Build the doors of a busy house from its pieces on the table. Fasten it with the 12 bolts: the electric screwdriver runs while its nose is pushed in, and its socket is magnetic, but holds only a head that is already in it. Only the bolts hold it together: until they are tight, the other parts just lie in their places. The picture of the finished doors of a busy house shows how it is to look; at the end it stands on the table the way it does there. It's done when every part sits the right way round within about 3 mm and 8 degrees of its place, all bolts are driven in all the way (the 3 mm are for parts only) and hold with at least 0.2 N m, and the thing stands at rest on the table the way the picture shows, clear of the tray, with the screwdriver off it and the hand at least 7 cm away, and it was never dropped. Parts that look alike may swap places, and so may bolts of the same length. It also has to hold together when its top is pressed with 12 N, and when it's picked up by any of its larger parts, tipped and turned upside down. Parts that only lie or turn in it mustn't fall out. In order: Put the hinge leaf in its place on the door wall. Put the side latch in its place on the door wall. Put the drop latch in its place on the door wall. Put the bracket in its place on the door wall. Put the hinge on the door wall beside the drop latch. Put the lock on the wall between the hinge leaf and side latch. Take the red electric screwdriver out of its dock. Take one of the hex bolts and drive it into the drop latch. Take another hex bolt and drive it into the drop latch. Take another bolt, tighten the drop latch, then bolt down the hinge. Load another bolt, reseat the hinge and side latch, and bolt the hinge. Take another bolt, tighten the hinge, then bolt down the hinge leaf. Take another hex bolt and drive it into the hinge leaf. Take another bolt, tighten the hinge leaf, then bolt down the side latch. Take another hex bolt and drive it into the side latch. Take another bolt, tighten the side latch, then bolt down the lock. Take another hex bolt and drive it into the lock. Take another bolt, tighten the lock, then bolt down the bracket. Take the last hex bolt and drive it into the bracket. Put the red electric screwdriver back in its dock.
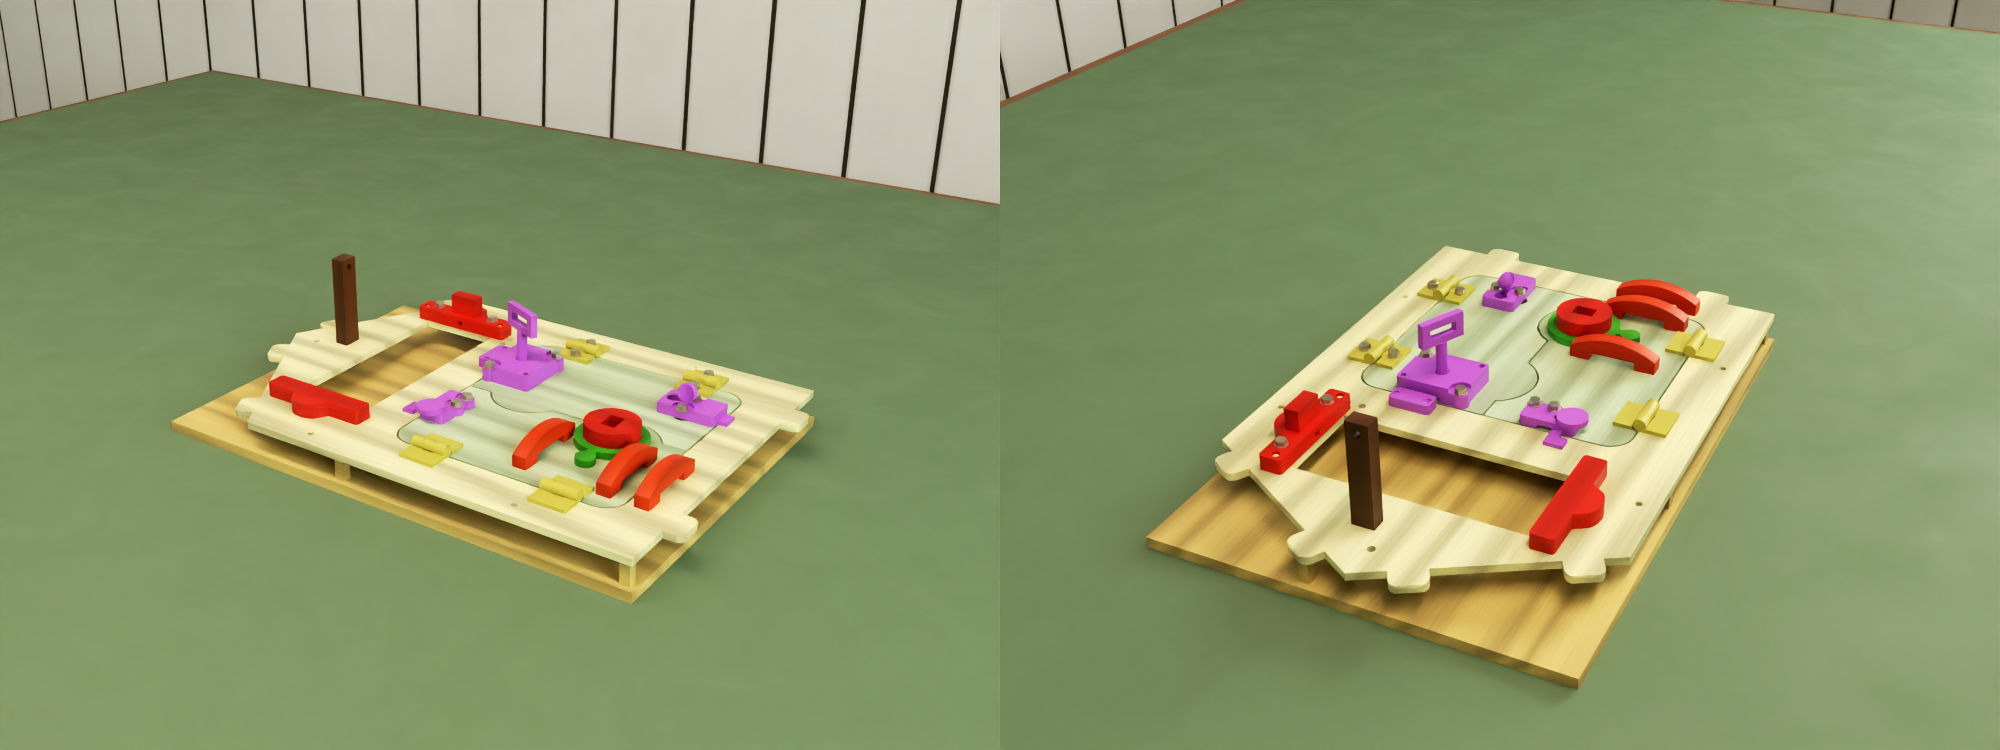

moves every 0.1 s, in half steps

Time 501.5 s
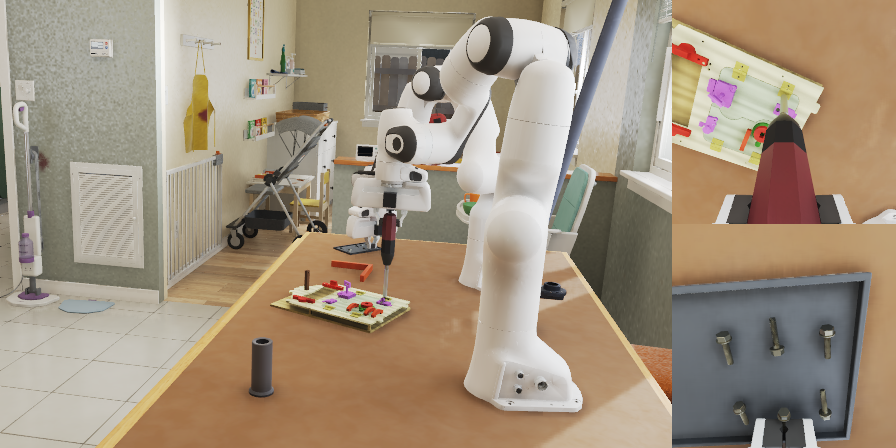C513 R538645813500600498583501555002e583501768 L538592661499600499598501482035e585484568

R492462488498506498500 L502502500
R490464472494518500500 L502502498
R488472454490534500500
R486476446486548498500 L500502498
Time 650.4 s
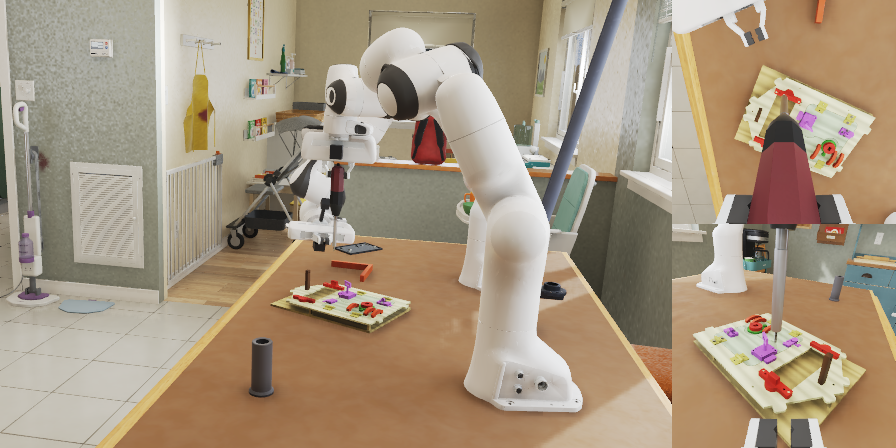C513 R498618717518515403403487480008e560515760 L505568690499600500598501482035e545500580

R514510548514490556500 L554544436
R514506548514486560500 L556546438
R516508556514484560500 L550544444
R518512560514482558500 L540536452
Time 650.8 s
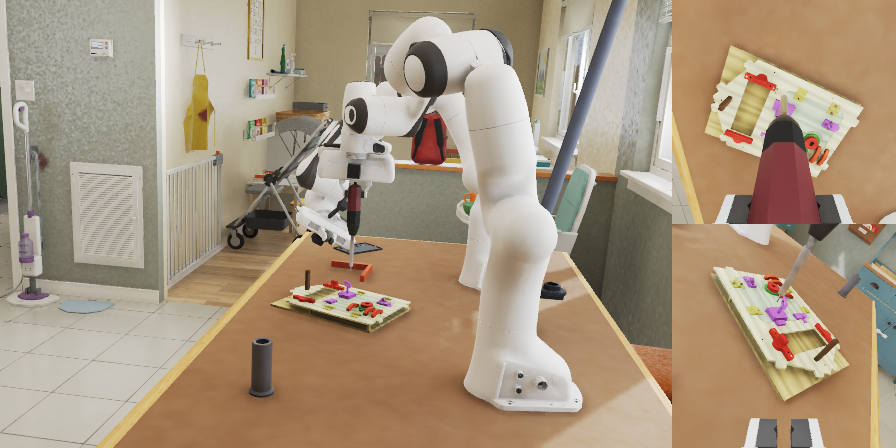C513 R501620728517533407421448468008e565510761 L517578678499600500598501482035e557491572

R520512562516480558500 L530530462
R522510562516478556500 L524526472
R520508562516476554500 L516526482
R518510560516474554500 L508522492
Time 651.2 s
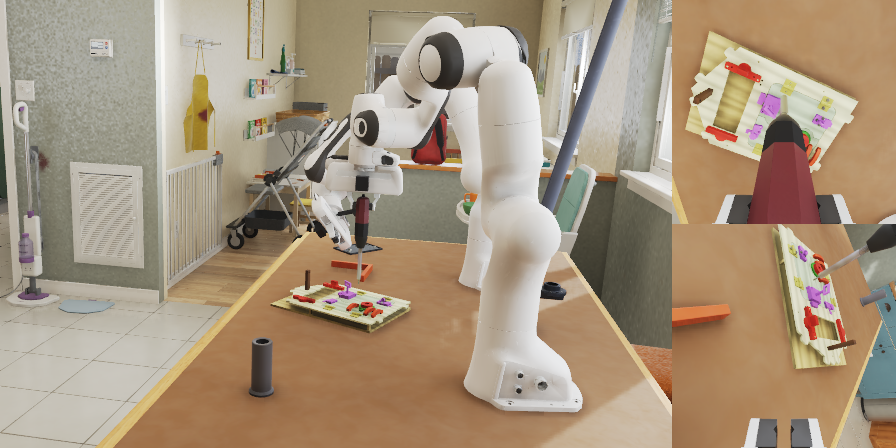C513 R505622742514549414456426450008e570506761 L521584672499600499598501482035e564488570

R516510558516470552500 L504518498
R518512558516468550500 L504514500
R518512560516466550500 L502510500
R516512560518464548500
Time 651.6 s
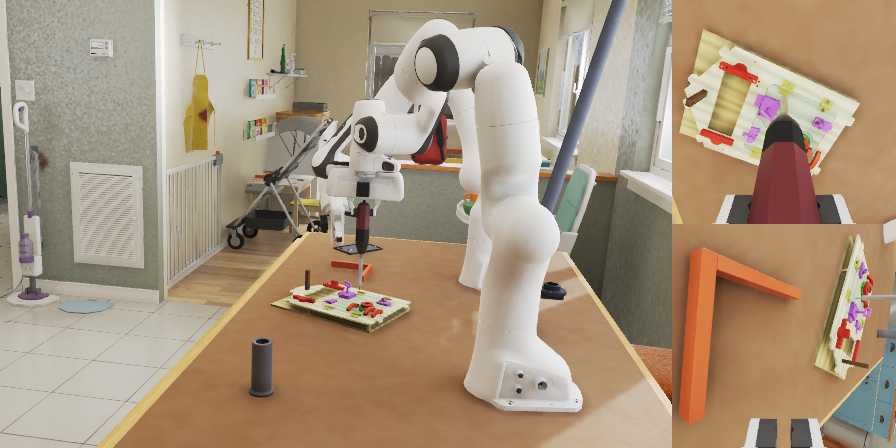C513 R508625755512564424501424436008e575502761 L522588672499600499598501482035e562489570

R516510562518462546500
R518508564518460544500
R518506564518458542500
R516506560518456540500
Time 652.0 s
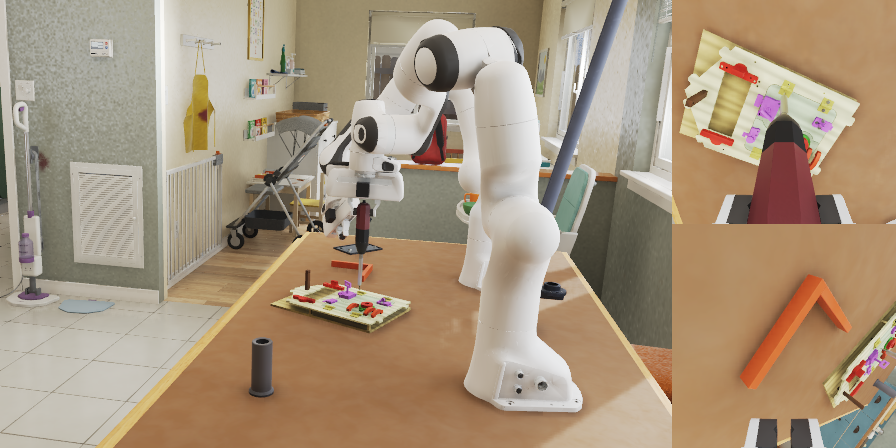C513 R512626768510577437546440434008e579500761 L522588672499600499598501482035e562489570

R518510560518454538500
R518510564518454536500
R518512562520452534500
R520514562520450532500
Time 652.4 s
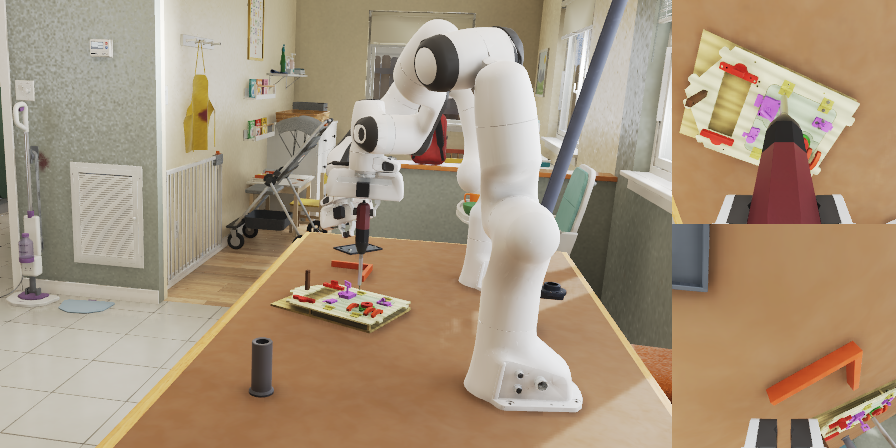C513 R515628780508586449577462448008e582498762 L522588672499600499598501482035e562489570

R520510560520448530500
R522508562520448528500
R520506562520448524500
R518510562522448522500
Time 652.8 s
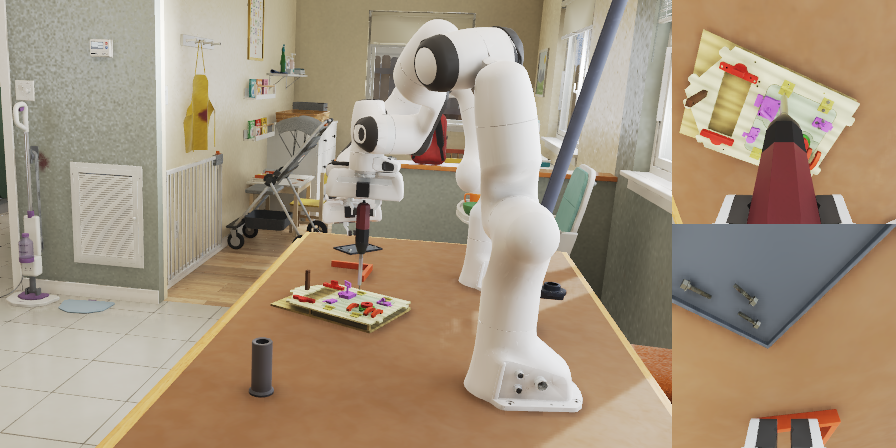C513 R520630795505594467598489485008e585497763 L522588672499600499598501482035e562489570

R516510560522446520500
R518510558522444518500
R518508556522444516500
R516508550522446512500
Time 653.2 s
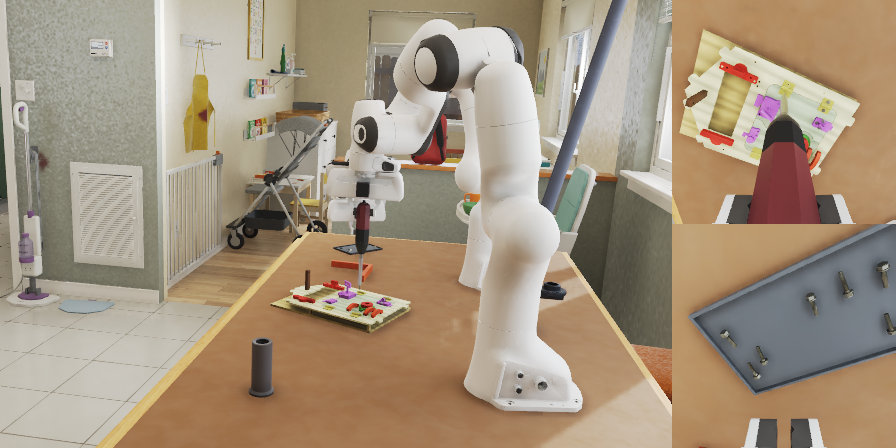C513 R524632806503598482597501522008e587498765 L522588672499600499598501482035e562489570

R512508544522450510500
R506506536520454508500
R506508532516466504500
R508510532510482502500
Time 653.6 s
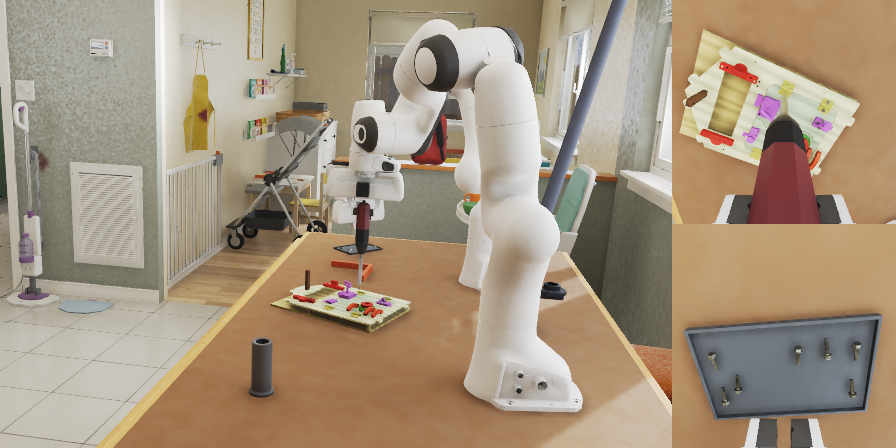C513 R526634816501600498583501555008e587498767 L522588672499600499598501482035e562489570

R508516524504492500500
R506520514
R502520504
R500516502
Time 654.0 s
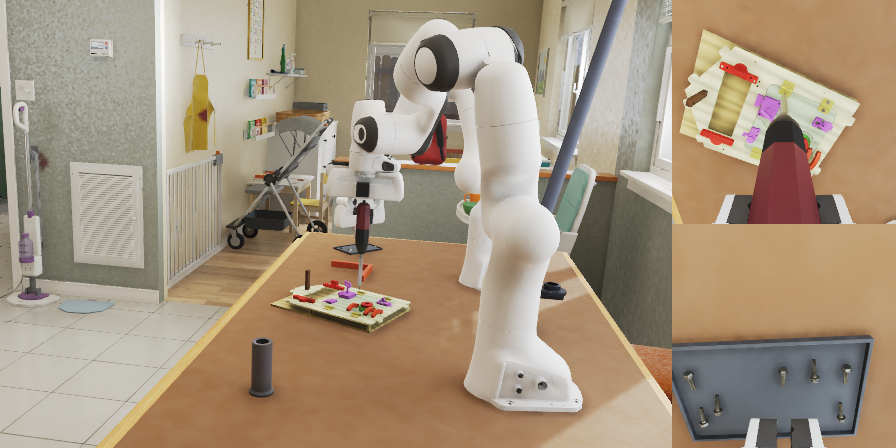C513 R527638818501600499582500557008e586501770 L522588672499600499598501482035e562489570

R498510500
hold
R500502500
hold
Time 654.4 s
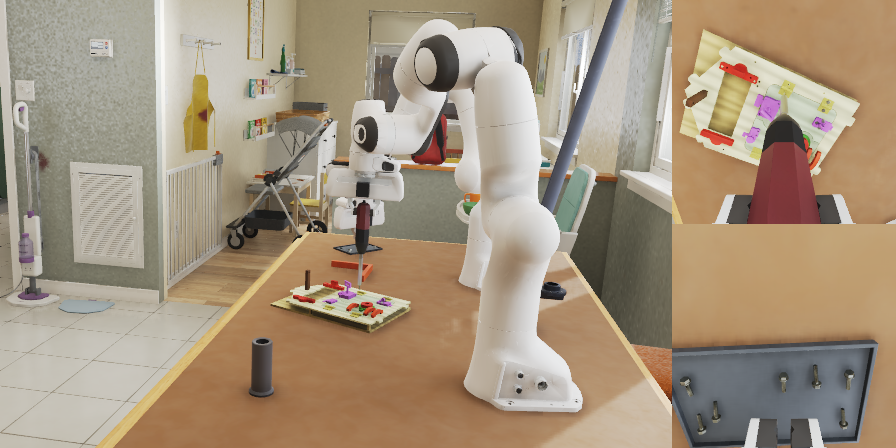C513 R527639819501600499582500557008e585502771 L522588672499600499598501482035e562489570

hold
hold
hold
hold
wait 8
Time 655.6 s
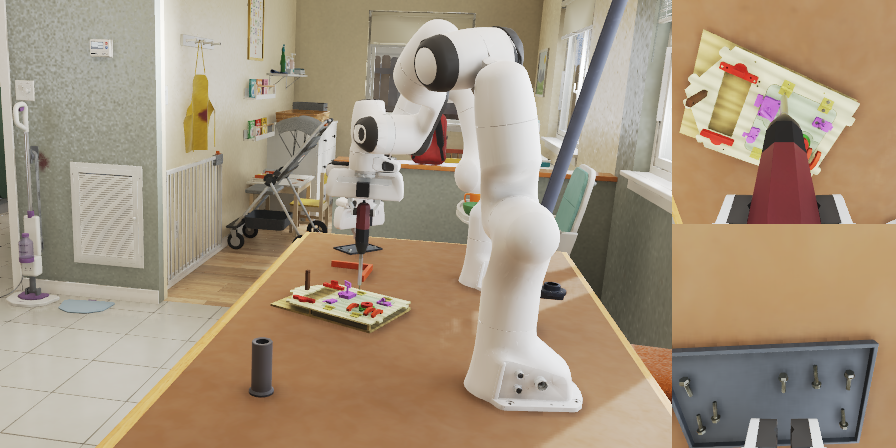C513 R527639819501600499582500557008e585502771 L522588672499600499598501482035e562489570

hold
hold
hold
hold
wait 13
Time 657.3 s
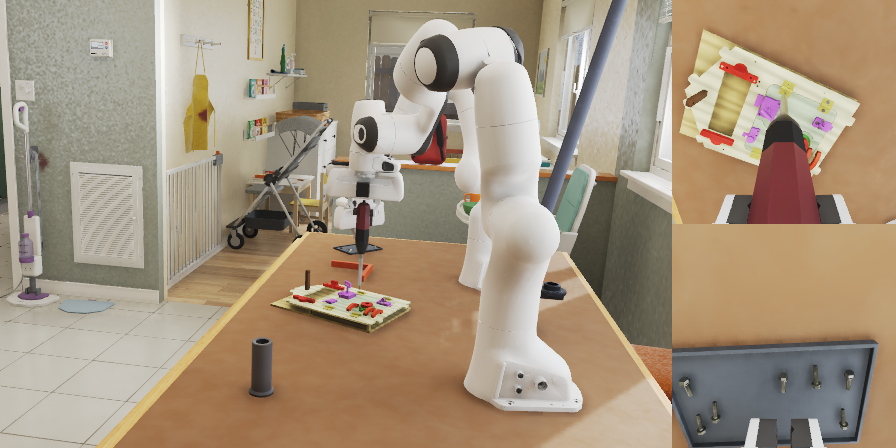C513 R527639818501600499582500557008e585502771 L522588672499600499598501482035e562489570

hold
hold
hold
hold
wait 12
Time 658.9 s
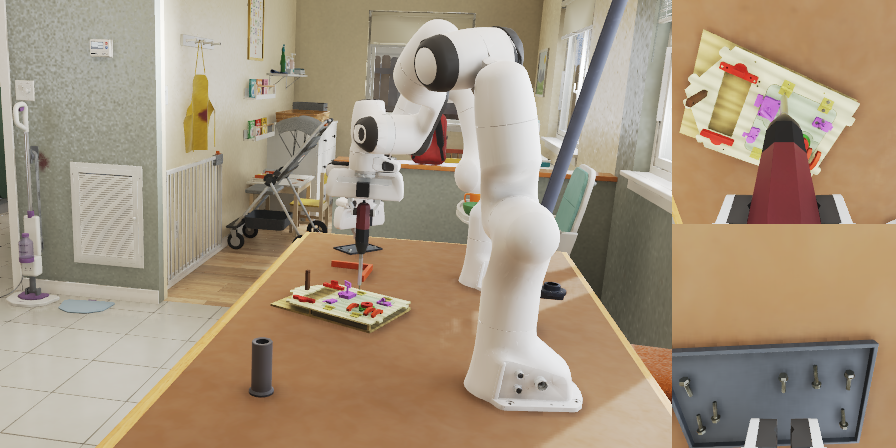C513 R527639819501600499582500557008e585502771 L522588672499600499598501482035e562489570

hold
hold
hold
hold
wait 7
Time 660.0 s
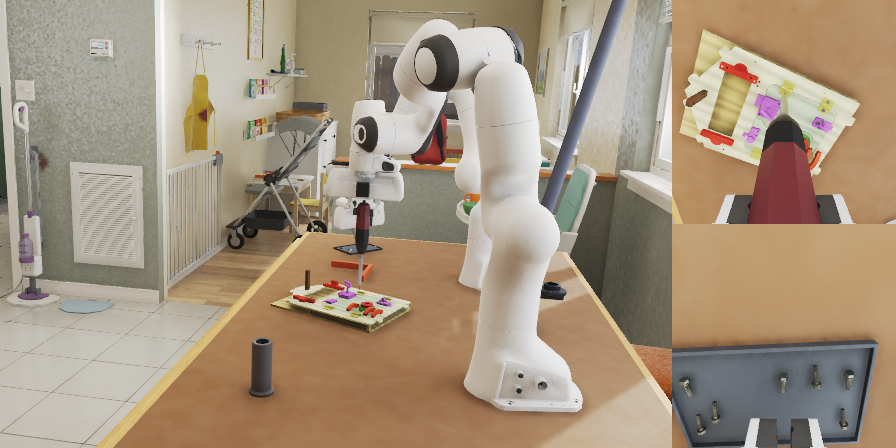C513 R527639819501600499582500557008e585502771 L522588672499600499598501482035e562489570

hold
hold
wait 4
R500510500 L500502500
R500522500 L502508498
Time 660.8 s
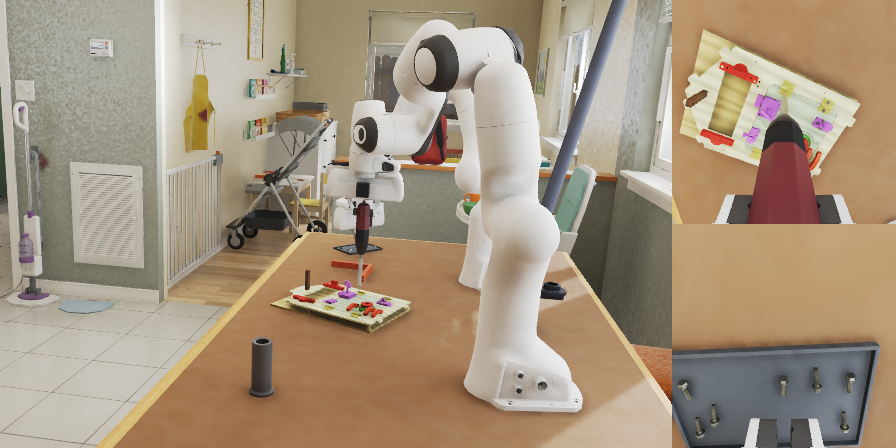C513 R527641819501600499582500557008e585502771 L522588672499600499598501482035e561489570

R500528498498500500500 L502510498
R500522498 L500508500
R500516500 L500504500
R500512500 L500502500
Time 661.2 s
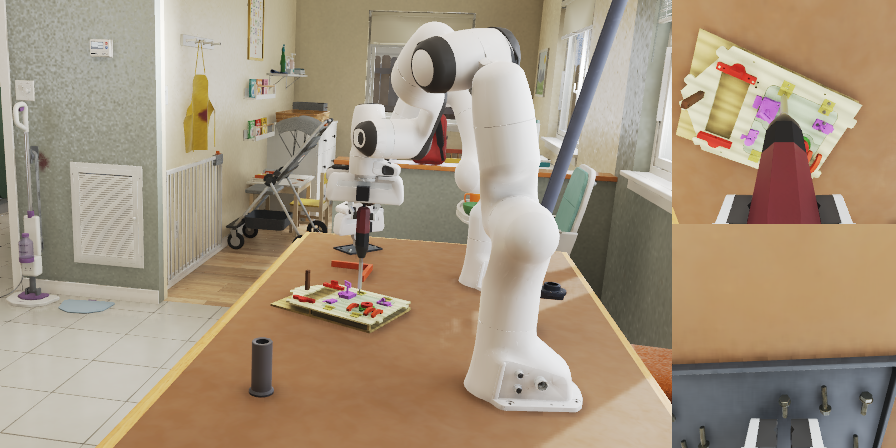C513 R527645818501600498582501557008e583505774 L522590672499600499598501482035e560489571

R500508500
R500506500 L500500500
L500500502
R500502500
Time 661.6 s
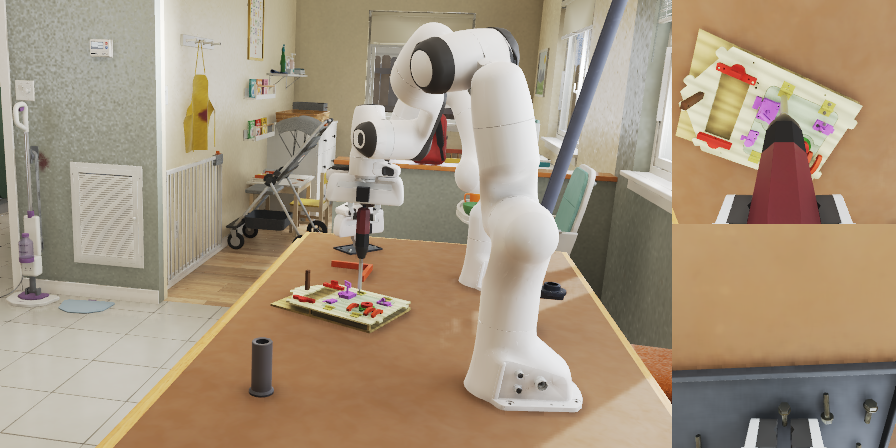C513 R527646818501600498582501557008e582506775 L522591672499600499598501482035e560489571

L500500502
R500502500 L500500500
L500502500
R498502500
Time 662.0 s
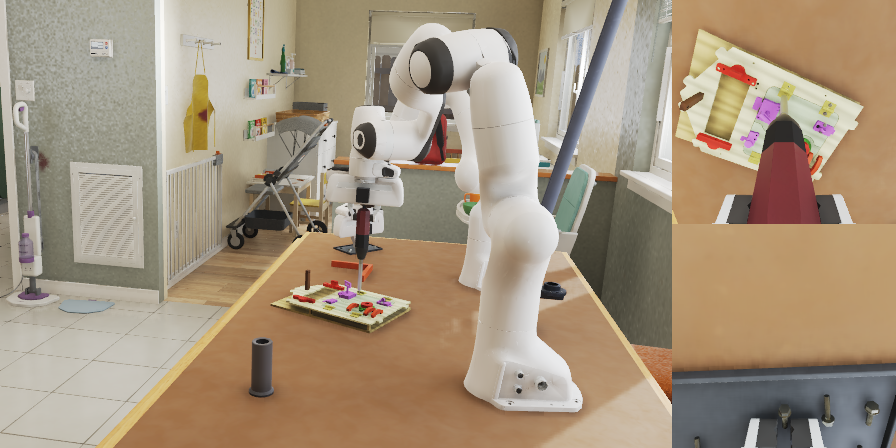C513 R527646818501600498582501557008e582506775 L522591672499600499598501482035e559490571

L500500500
R500502500
hold
L500496498
hold
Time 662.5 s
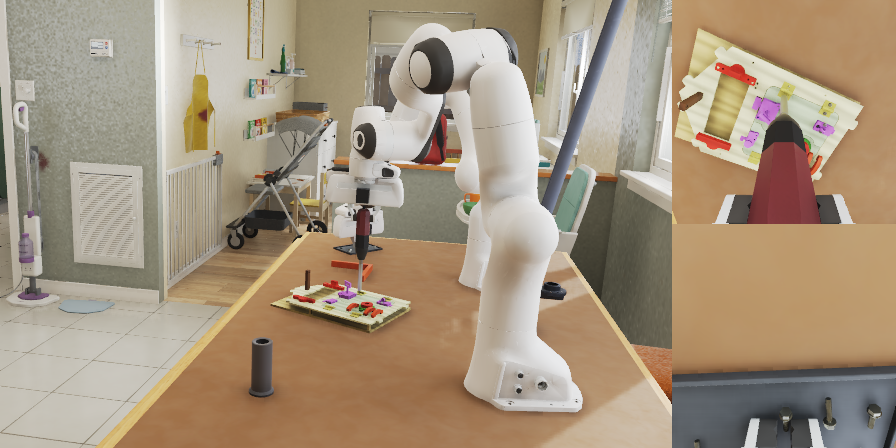C513 R527647818501600498582501557008e582507775 L522591672499600499598501482035e559490571

R502500500 L502496500
L502498502
R500500500500500500492
L500498502
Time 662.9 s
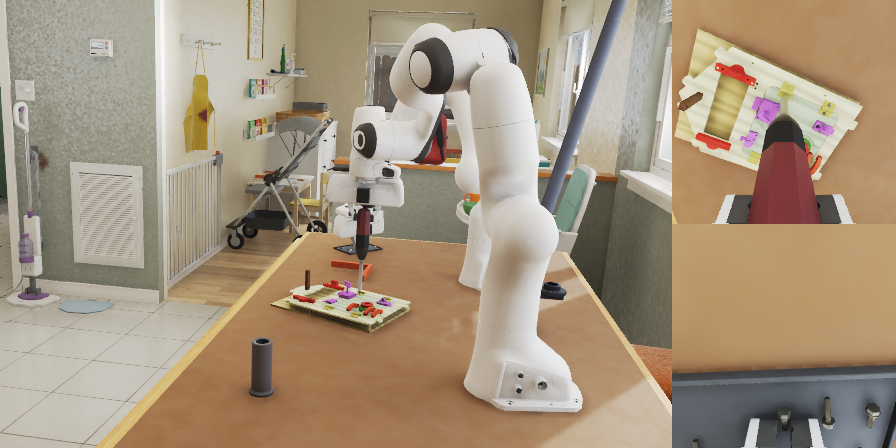C513 R527647818501600498582501557005e582507775 L522591672499600499598501482035e559490571

L498496502
hold
hold
hold
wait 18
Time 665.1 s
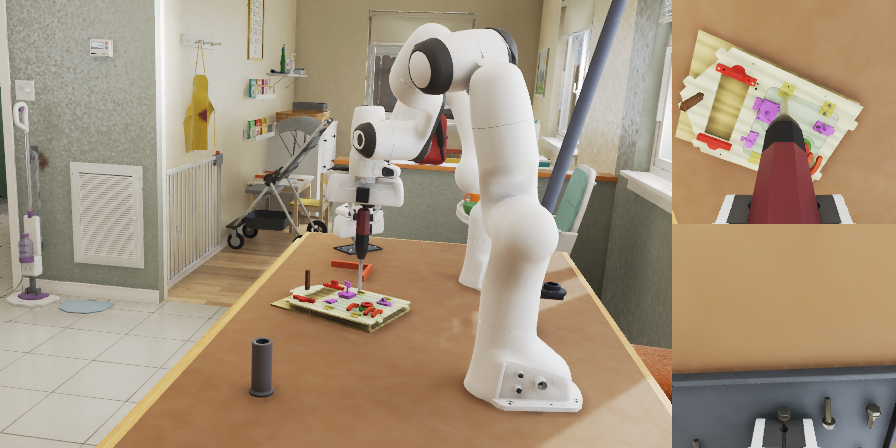C513 R527647818501600498582501557002e582507775 L522591673499600499598501482035e559490571

hold
hold
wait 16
R500498500
R500492500 L500500500
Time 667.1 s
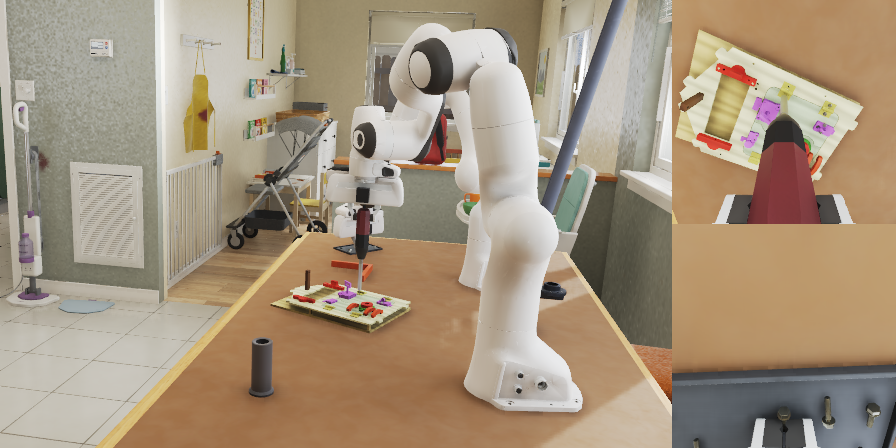C513 R527647818501600498582501557002e582507775 L522591673499600499598501482035e559490571

R500480500 L500502498
R500468498 L500502498
R498464490498504500500 L500502498
R498466474496514500500 L502502498
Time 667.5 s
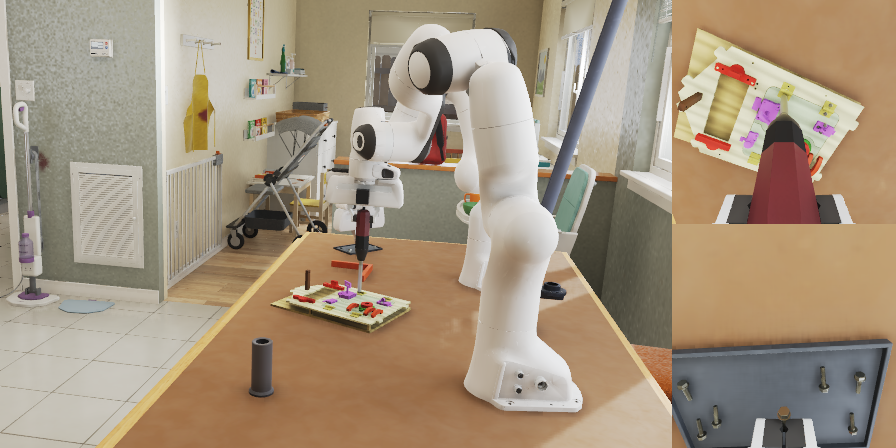C513 R527640817500600497584501555002e585503772 L522592672499600499598500482035e559490571

R496470458492528500500 L502502498
R494474452488546500500 L502504500
R492478450484556498500 L500506500
R490480444482558496500 L500508500
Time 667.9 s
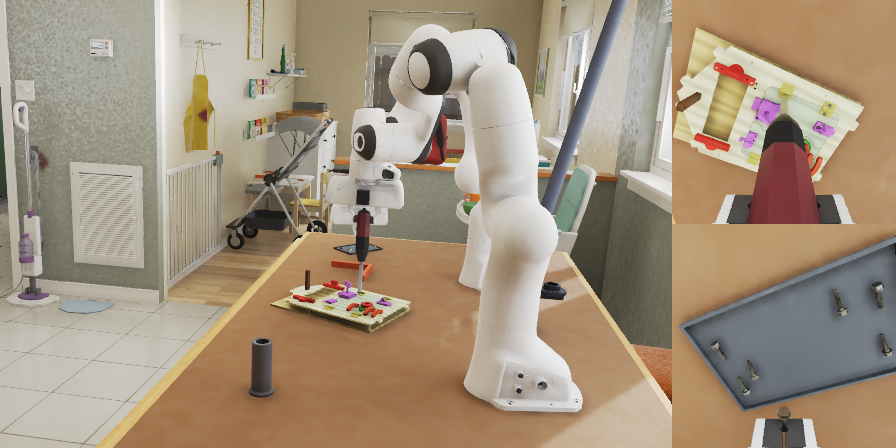C513 R525635808498600490596504527002e587498766 L522593672499600499598501482035e559490571

R490480436482558496500
R490478434482558494500
R490478434482556492500 L500504498
R488476434482556488500
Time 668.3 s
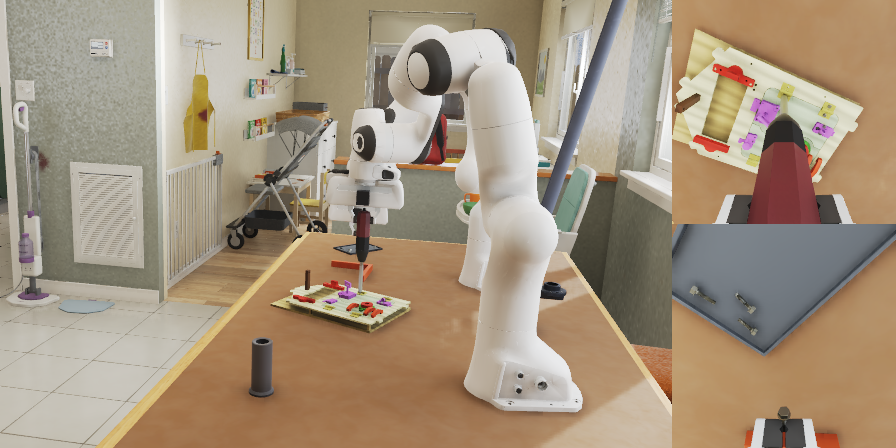C513 R523630792495597477597499476002e588494759 L522593672500600499598500482035e558490571

R488478434480556488500 L500506498
R488478436480556486500 L502506500
R492480436480556484500
R490478434480554484500
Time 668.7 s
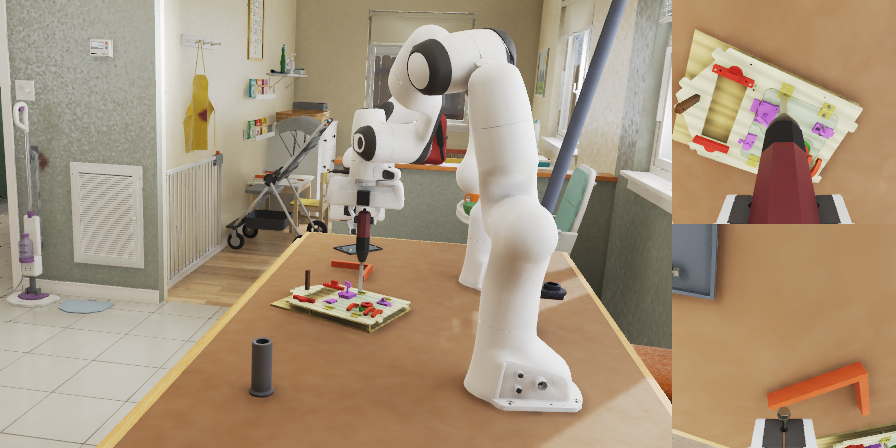C513 R521626780494594467580485442002e590491753 L522593672500600500598500482034e558490571

R490478434480554482500 L498506498
R490478434480554480500
R490480434480552478500 L498506496
R488484434480552478500
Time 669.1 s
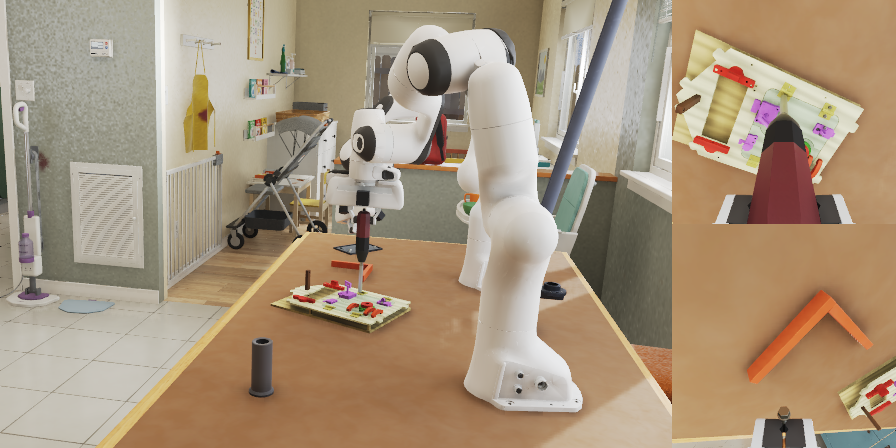C513 R518621764491589456542463417002e592489747 L522593672500600500598500482035e558490571

R488488434478552476500
R490494434478550474500
R490498436478548472500 L502506498
R486502434478548472500 L502506498
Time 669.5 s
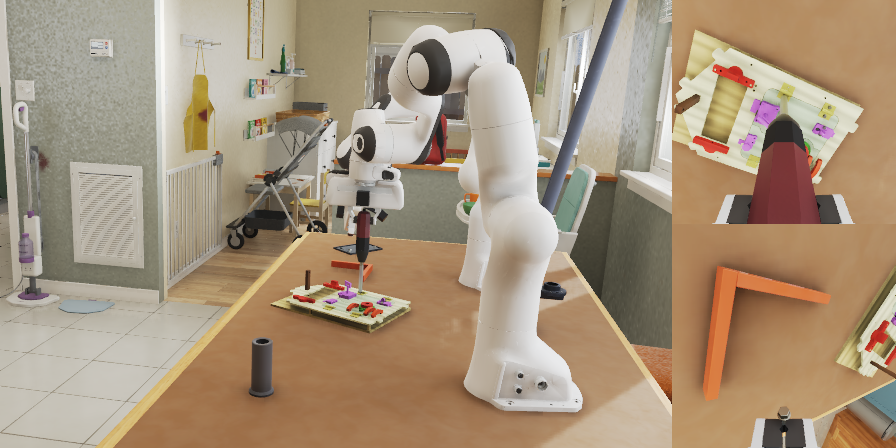C513 R516620750490583446499445416002e591488744 L522593672500600500598500482034e558490571

R486506432478548470500
R488510432478546468500 L498506500
R490512434478546466500
R490514434478544466500 L496506498
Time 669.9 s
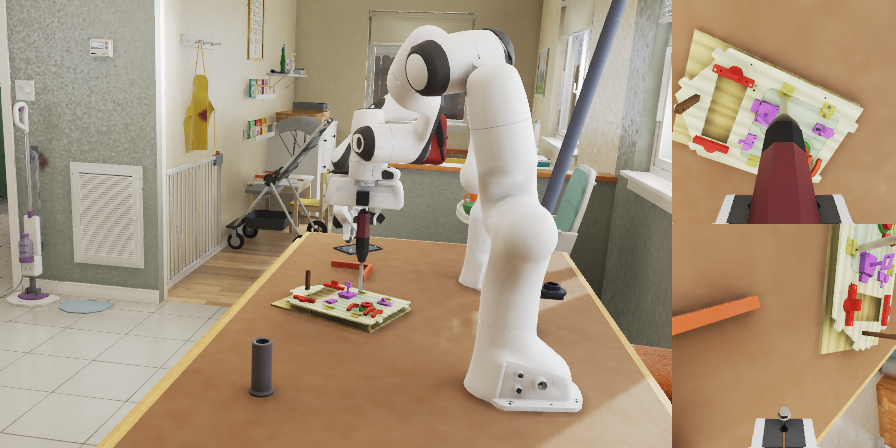C513 R514622735488576436456439435002e588489744 L522593672500600499598500482035e558490571

R490512436478544464500
R490512436478542464500 L498506496
R488512434476540462500 L502506496
R490516430476540460500 L502506498
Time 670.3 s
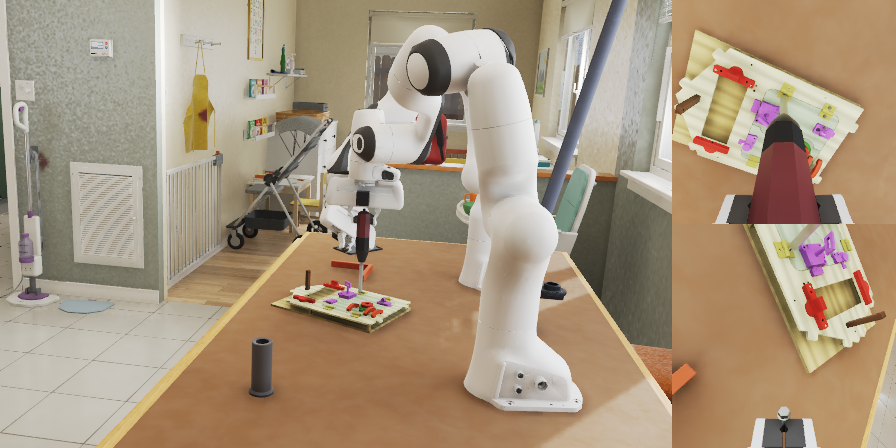C513 R511625720488568428422448465002e583492744 L522593672500600500598500482035e558490571

R492516432476540460500
R494516434476538460500
R492514438476534458500
R492512442478532456500e470522514 L498504500
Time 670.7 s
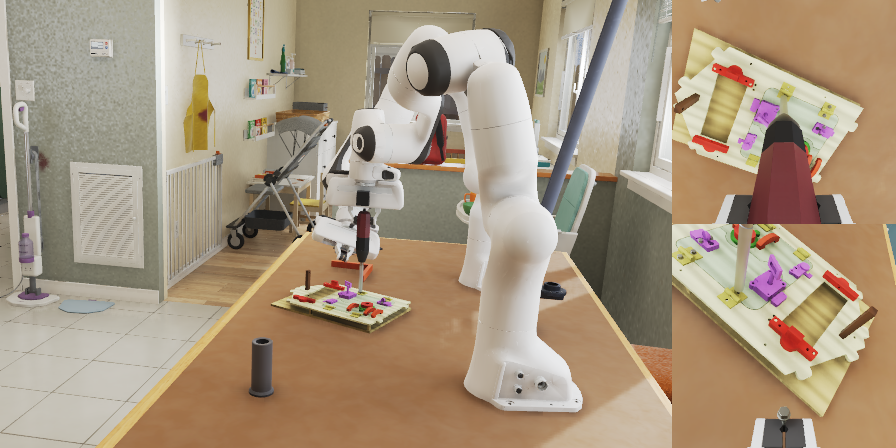C513 R510628706487559420404474497002e576496746 L522593672500600499598500482035e558490571

R490512450478530458500 L498502500
R492512460480526464500 L500500500
R494514466484520472500
R494516468492510486500
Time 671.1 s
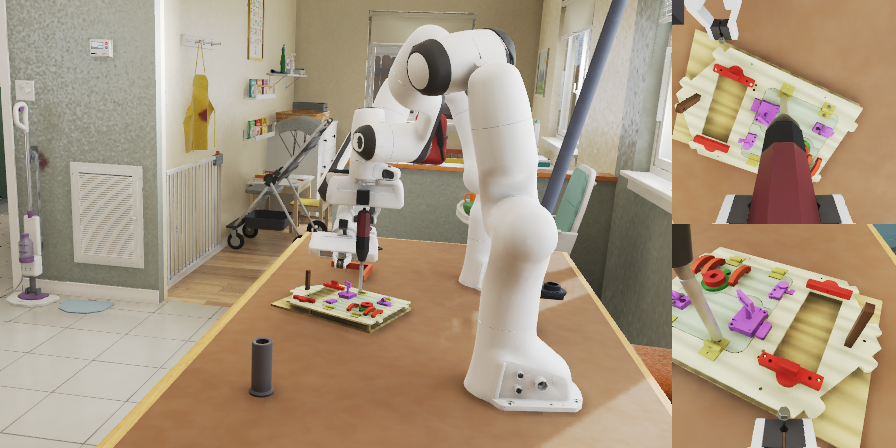C513 R508631697486551415401500516002e570500748 L522593672500600499598500482035e558490571

R494516468498502496500 L498502500
R494516474500500500500
R496518484
R498516490
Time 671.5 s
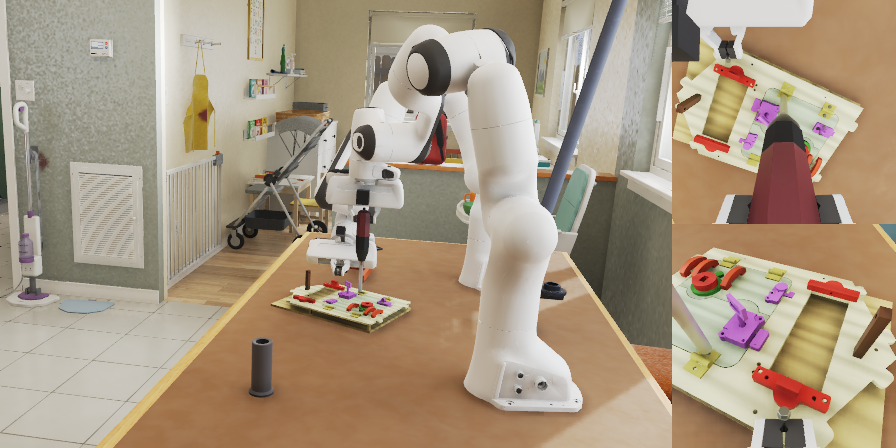C513 R507635692486551415401500516002e566504749 L522593672500600499598500482035e558490571

R498514492
R498510494
R500508498
R500506498
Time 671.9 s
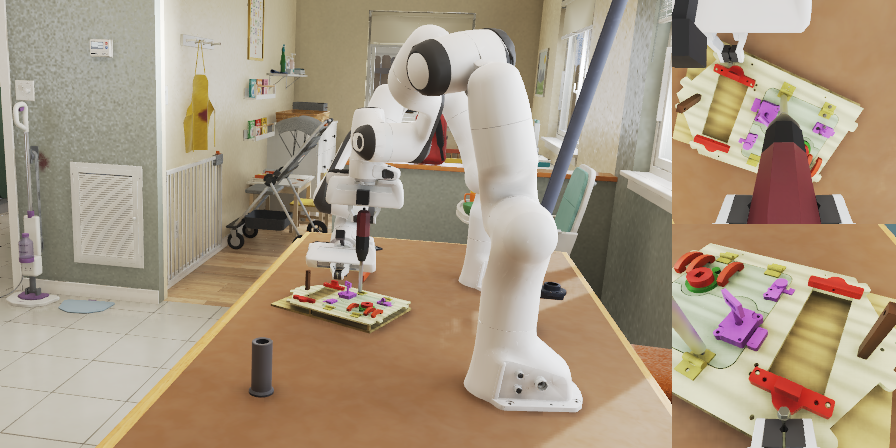C513 R507637691486551415401500516002e563506749 L522593672500600499598500482035e558490571

R500506498
R500506500
R500508502
R500508500
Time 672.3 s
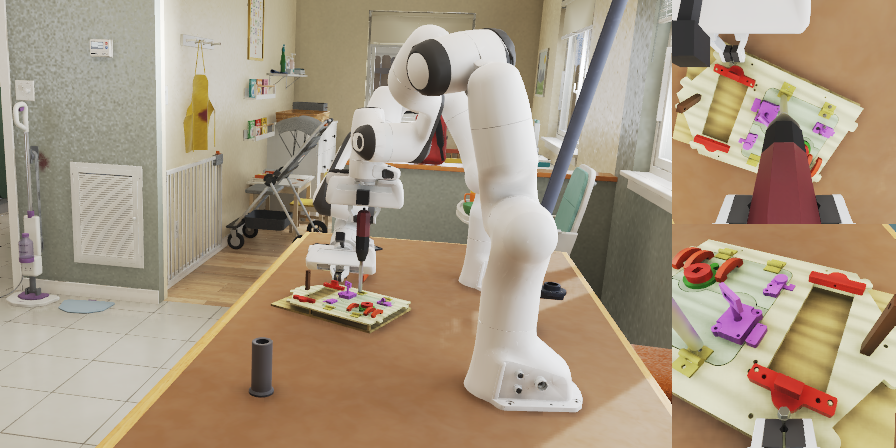C513 R507638691486551415401500516002e562507749 L522593672500600499598500482035e558490571

R500508498
hold
R500502500
hold
R500502500
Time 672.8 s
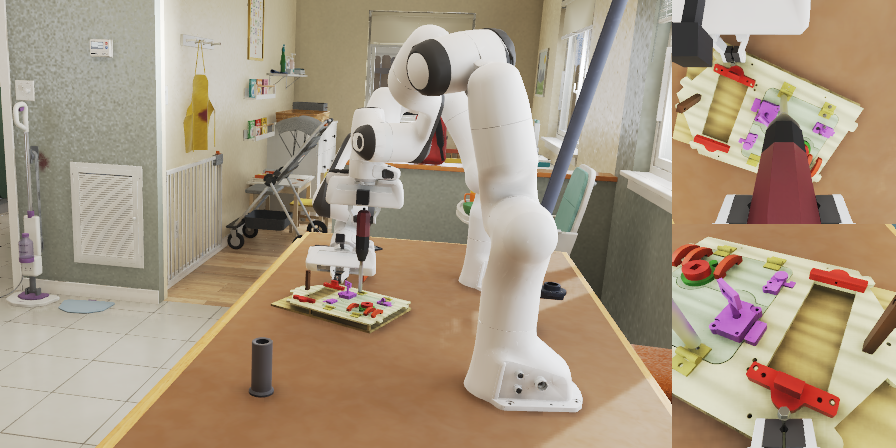C513 R507640691486551415401500516002e562508750 L522593672500600499598500482035e558490571

hold
R500502500
hold
hold
R500502500
hold
R500504500
R500506500
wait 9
L500500500
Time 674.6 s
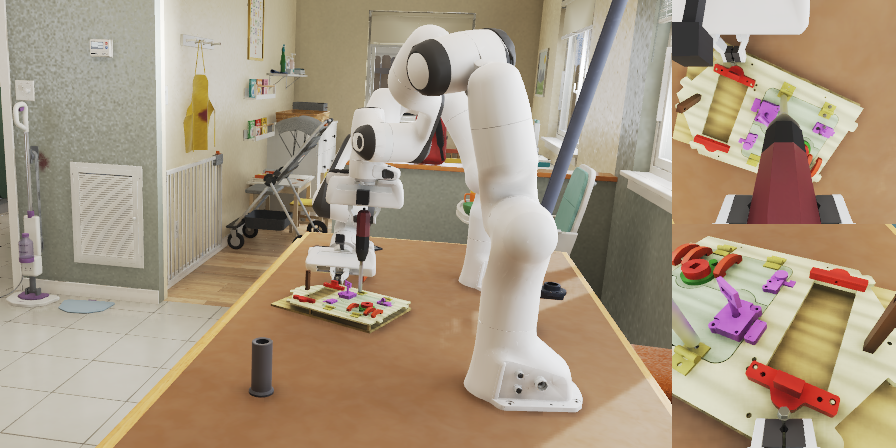C513 R507640691486551415401500516002e561509750 L522593672500600499598500482035e558490571

L498498500
L498496500
L498496500
L500494500
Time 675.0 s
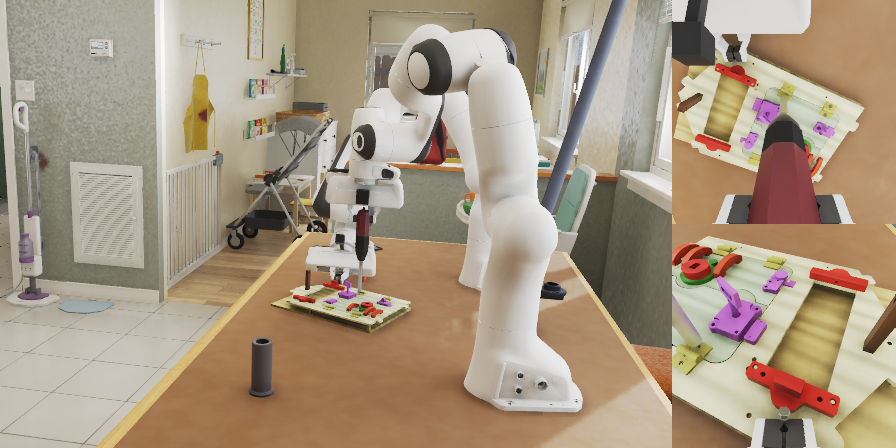C513 R507640691486551415401500516002e561509750 L522592672499600499598500482035e558490571

L500494500
hold
hold
L500500500
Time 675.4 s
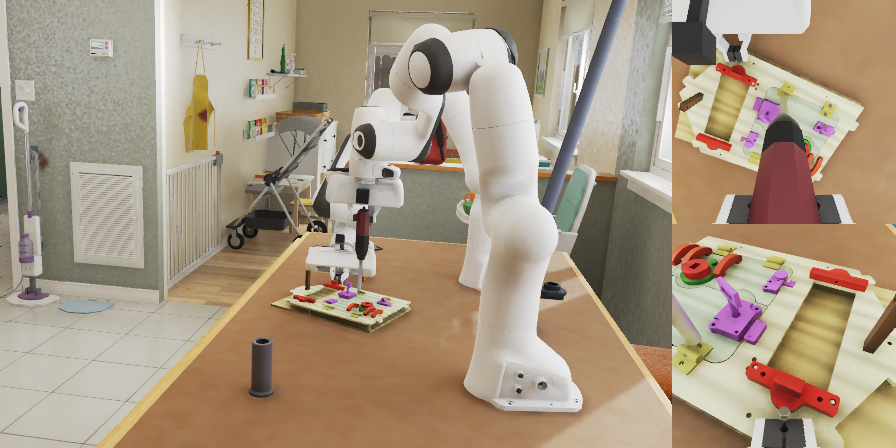C513 R507640691486551415401500516002e561509750 L522592672499600499598501482035e559490571

L500502500
hold
L500500500
L500502500
L500504498
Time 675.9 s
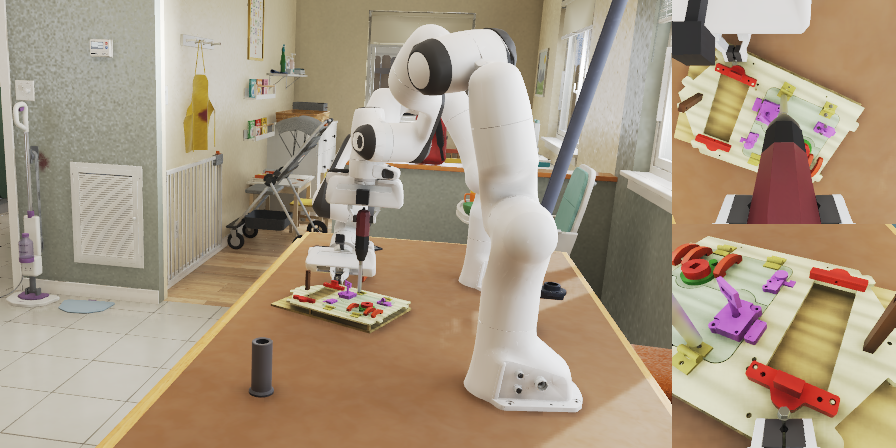C513 R507640691486551415401500516002e561509750 L522592672499600499598501482035e558490571

L500506498
L500506498
L500506498
hold
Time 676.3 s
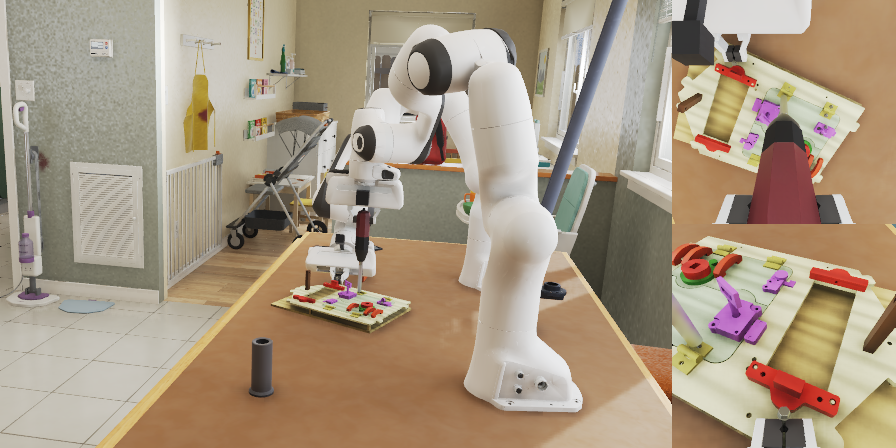C513 R507640691486551415401500516002e561509750 L522593672499600500598501482035e558490571

hold
hold
L502506498
hold
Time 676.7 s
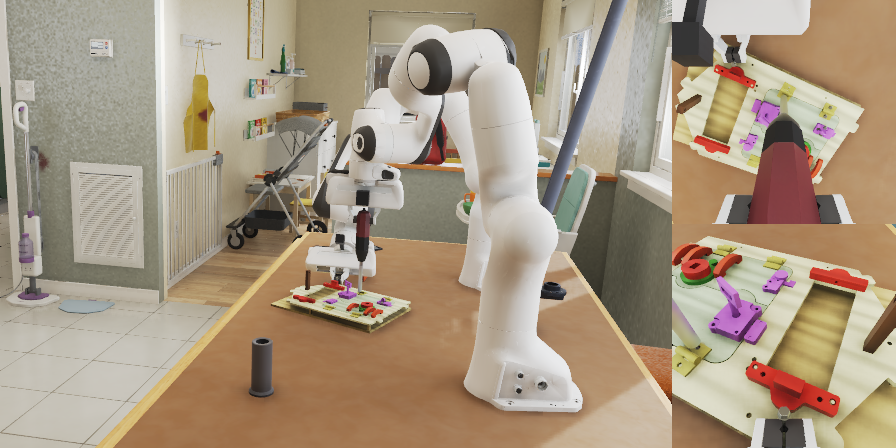C513 R507640691486551415401500516002e561509750 L522593672500600500598500482035e558490571

L500504498
hold
L498504498
hold
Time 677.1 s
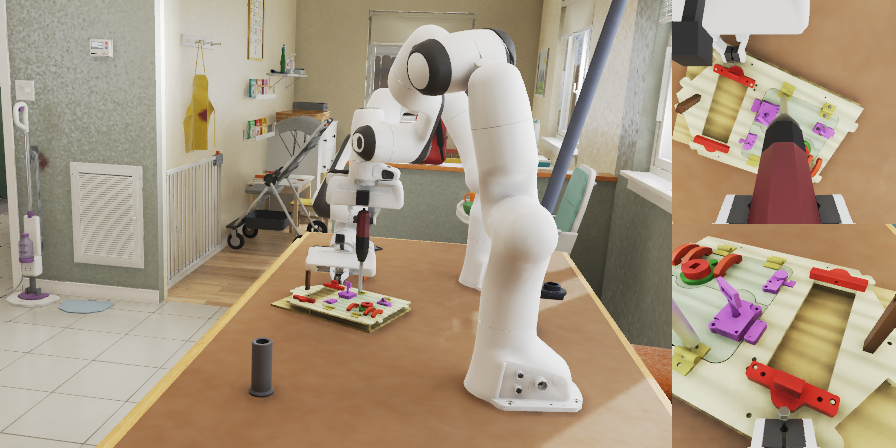C513 R507640691486551415401500516002e561509750 L522593672500600500598500482035e558490571

L498506496
hold
L500504496
L502504498
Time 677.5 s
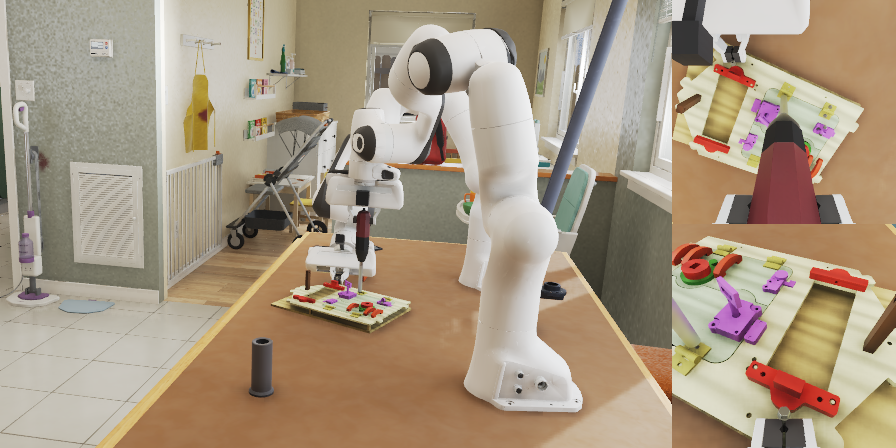C513 R507640691486551415401500516002e561509750 L522593672500600500598500482035e558490571

L502506500
hold
L498506502
hold
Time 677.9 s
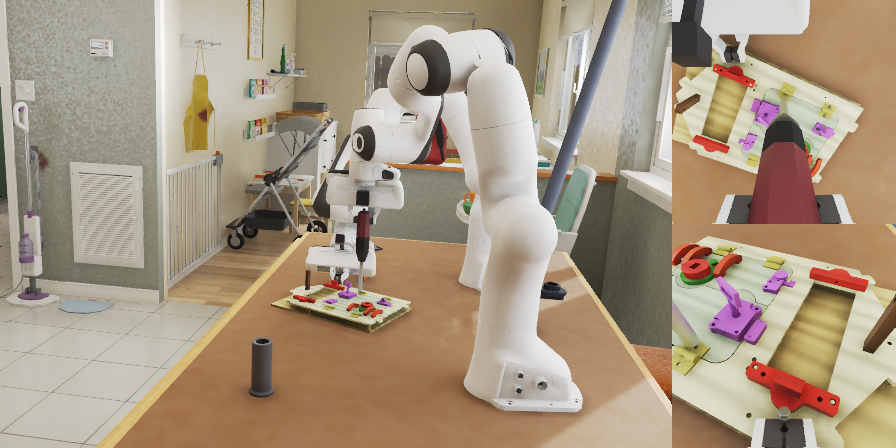C513 R507640691486551415401500516002e561509750 L522593673500600499598500482035e558490571

L496506500
hold
L500506498
hold
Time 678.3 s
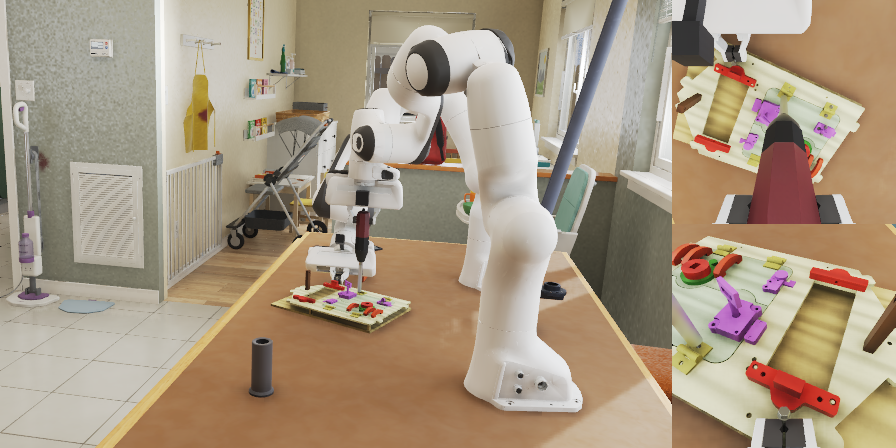C513 R507640691486551415401500516002e561509750 L522593672500600499598500482035e558490571

L502506498
L500506496
hold
hold
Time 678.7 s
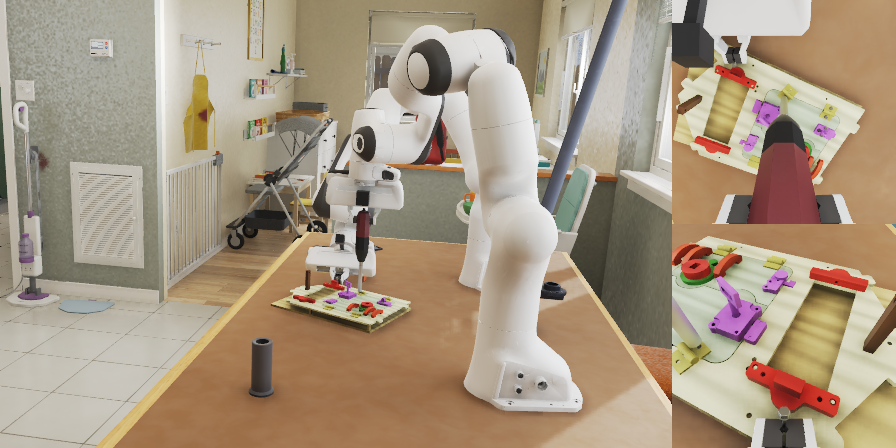C513 R507640691486551415401500516002e561509750 L522593673499600500598501482035e558490571

hold
L498504496
L498502498
L498500498
